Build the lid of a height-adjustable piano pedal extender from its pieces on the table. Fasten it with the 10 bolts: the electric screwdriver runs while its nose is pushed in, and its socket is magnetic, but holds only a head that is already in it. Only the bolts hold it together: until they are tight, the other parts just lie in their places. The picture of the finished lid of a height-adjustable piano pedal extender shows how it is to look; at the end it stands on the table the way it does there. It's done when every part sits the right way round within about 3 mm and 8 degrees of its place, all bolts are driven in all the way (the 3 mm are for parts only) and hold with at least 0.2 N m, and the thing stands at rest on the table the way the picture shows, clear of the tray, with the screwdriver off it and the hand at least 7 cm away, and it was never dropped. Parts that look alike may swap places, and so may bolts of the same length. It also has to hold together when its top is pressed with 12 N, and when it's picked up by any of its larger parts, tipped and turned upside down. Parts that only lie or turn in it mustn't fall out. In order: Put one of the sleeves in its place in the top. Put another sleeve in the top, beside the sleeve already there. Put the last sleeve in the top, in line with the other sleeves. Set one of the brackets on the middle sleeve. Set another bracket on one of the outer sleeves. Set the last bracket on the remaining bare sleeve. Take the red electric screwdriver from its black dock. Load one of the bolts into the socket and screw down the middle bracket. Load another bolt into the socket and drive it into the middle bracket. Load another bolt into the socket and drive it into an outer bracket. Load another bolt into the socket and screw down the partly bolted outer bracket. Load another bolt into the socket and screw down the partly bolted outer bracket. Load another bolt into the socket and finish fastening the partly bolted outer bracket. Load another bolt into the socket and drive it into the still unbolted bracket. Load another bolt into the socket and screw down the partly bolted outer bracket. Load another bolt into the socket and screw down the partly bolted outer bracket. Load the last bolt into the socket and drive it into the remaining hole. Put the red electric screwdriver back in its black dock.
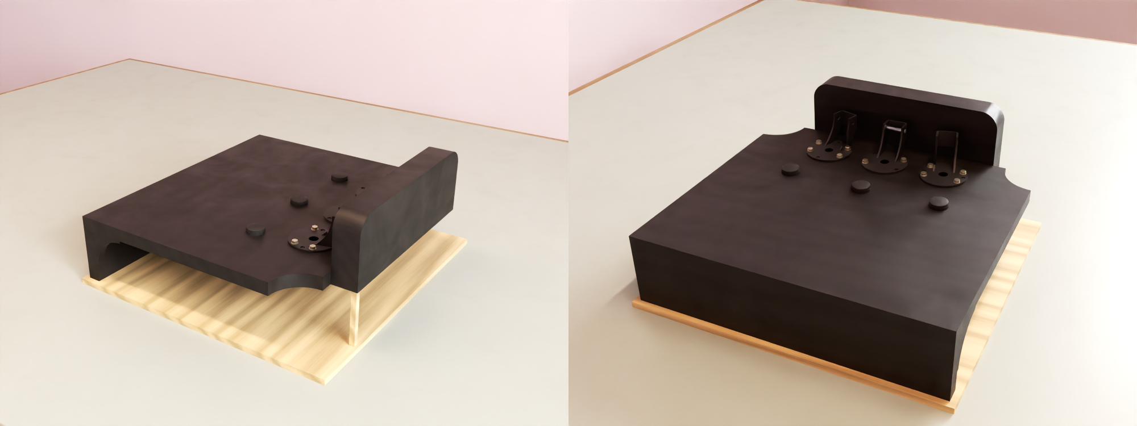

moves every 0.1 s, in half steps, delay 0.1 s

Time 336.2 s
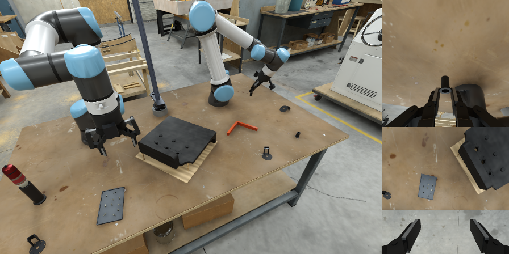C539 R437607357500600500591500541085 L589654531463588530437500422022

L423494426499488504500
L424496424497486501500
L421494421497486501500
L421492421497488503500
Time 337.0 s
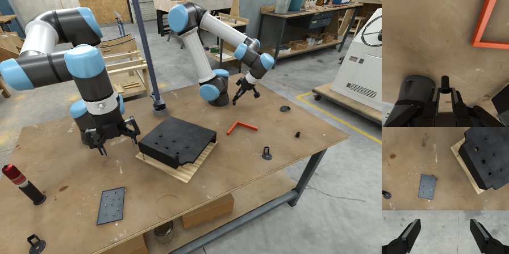C539 R437607357500600500591500541085 L554650498458588524451500413022

L424492424497486503500
L421490421499486504500
L419488425497486503500
L419488427497486503500
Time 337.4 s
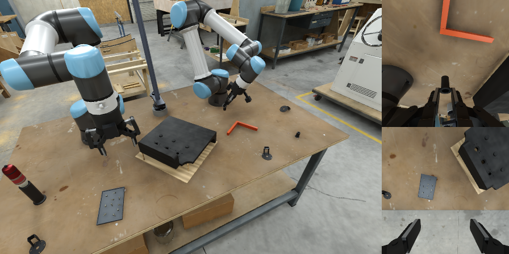C539 R437607357500600500591500541085 L537648482456587520459500409022

L419488427497486503500
L417488424497488503500
L418488423497488503500
L417488420497486503500
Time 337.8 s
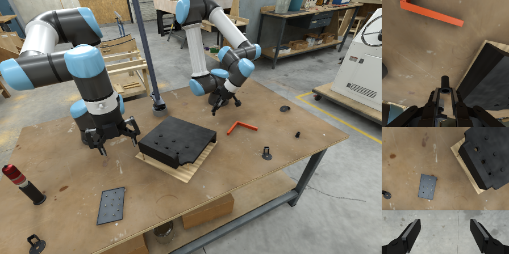C539 R437607357500600500591500541085 L520646466454587516467500406022

L418488423497486503500
L420490423497486501500
L420492423499486502500
L422492424499486504500
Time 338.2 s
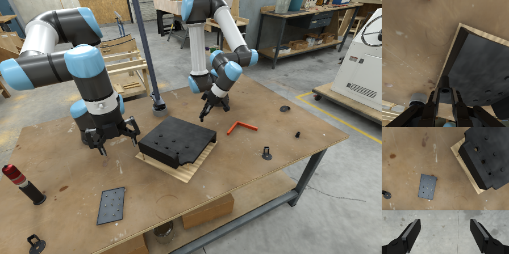C539 R437607357500600500591500541085 L502644450453588512476501403022

L420488423497488503500
L420488423497488503500
L418488423497486503500
L417488420497486501500
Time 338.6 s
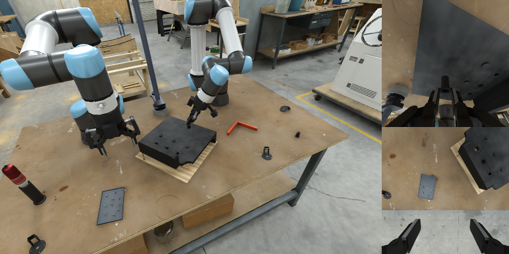C539 R437607357500600500591500541085 L485642434452587508485500401022

L417488420497488501500
L422492424497488503500
L431500427497488503500
L445512436497490501500
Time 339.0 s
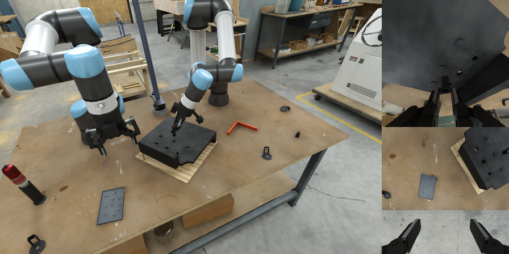C539 R437607357500600500591500541085 L468640418451587503493500400022

L462526456499494502500
L477534475499496502500
L488534486
L495528490
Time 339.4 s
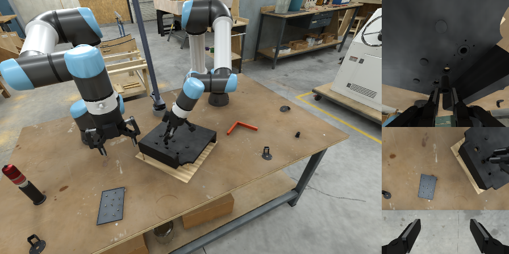C539 R437607357500600500591500541085 L462646411451587502496500400022

L498516493
hold
hold
hold
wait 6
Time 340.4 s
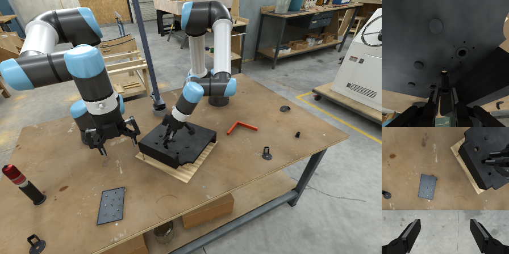C539 R437607357500600500591500541085 L462648411451587502496500400022

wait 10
L500502500
L499508502498500499500
L499510502
L500510500
L501508498497500501500
